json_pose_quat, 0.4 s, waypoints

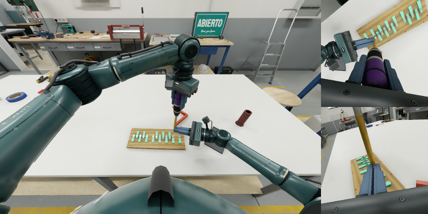R 457 -79 96, 33 93 -14, 94 -34 1, 1. L 459 -71 267, 2 0 -100, 71 71 1, 32. Base. Head 0 42. Camera 113 0 560, 74 0 -67, 0 -100 0
{"right": {"position": [0.457, -0.079, 0.096], "rotation": [0.375, -0.617, -0.437, -0.536], "gripper": 0.001}, "left": {"position": [0.459, -0.071, 0.267], "rotation": [0.010, 0.384, 0.923, 0.002], "gripper": 0.032}, "base": [0.000, 0.000, 0.000], "head": [0.003, 0.733]}

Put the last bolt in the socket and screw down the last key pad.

{"right": {"rotation": [0.374, -0.617, -0.438, -0.536], "gripper": 0.000}, "left": {"position": [0.460, -0.071, 0.269], "rotation": [0.011, 0.369, 0.929, 0.003], "gripper": 0.000}}
